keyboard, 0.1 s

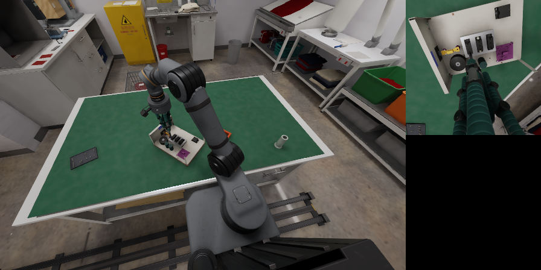R -203 592 507, 1 100 -1, 100 -1 -4, 30. Base. Camera 770, 0 80 60, 100 0 0

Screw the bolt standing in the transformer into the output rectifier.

> f1 x29
